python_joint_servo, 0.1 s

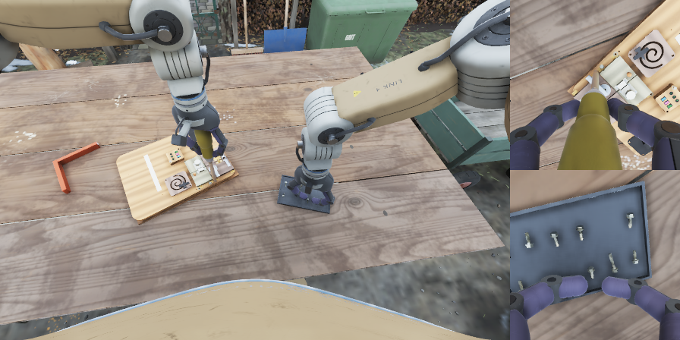R joints 99 2 -130 95 -56 7 -62, 350 -153 17, -6 -11 -99, -46 -88 13, 12, tips 0 -15 130, 0 14 131. L joints 105 8 -104 85 -80 14 66, 414 116 158, 0 0 -100, 18 98 0, 21, tips 0 18 145, 0 -20 146. Torso joints 475. Base. Head 0 57. Camera 95 0 571, 54 0 -84, 0 -100 0
right.servo_j([1.727, 0.042, -2.274, 1.651, -0.974, 0.129, -1.083])
right.gripper.move(0.012)
right.move_thumb(0.000, -0.015, 0.130)
right.move_index(0.000, 0.014, 0.131)
left.servo_j([1.838, 0.136, -1.809, 1.479, -1.389, 0.251, 1.152])
left.gripper.move(0.021)
left.move_thumb(0.000, 0.018, 0.145)
left.move_index(0.000, -0.020, 0.146)
torso.move(0.475)
base.move(0.000, 0.000, 0.000)
head.move(-0.001, 0.994)

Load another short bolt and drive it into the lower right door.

right.move_thumb(0.000, -0.014, 0.130)
left.servo_j([1.837, 0.137, -1.808, 1.483, -1.389, 0.249, 1.155])
left.gripper.move(0.006)
left.move_thumb(0.000, -0.012, 0.129)
left.move_index(0.000, 0.024, 0.118)
